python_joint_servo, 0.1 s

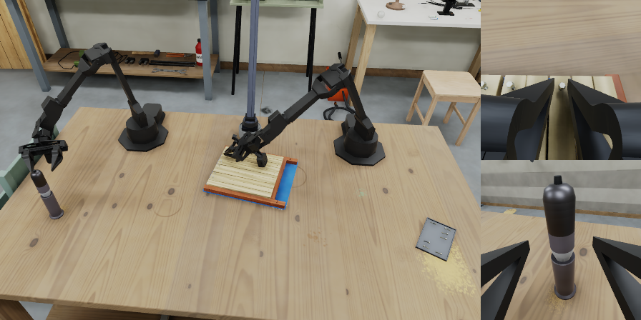R joints -49 11 119 92 64 52, 473 -665 165, 91 33 -26, 34 -94 0, 60. L joints 67 29 100 76 30 -99, 184 -79 42, -21 -74 -64, -97 26 2, 13. Camera 1300 84 1005, -74 -7 -66, -10 100 0
right.servo_j([-0.855, 0.199, 2.069, 1.599, 1.125, 0.915])
right.gripper.move(0.060)
left.servo_j([1.175, 0.510, 1.739, 1.322, 0.516, -1.733])
left.gripper.move(0.013)

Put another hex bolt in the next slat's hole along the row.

left.servo_j([1.172, 0.511, 1.739, 1.327, 0.516, -1.743])
left.gripper.move(0.021)
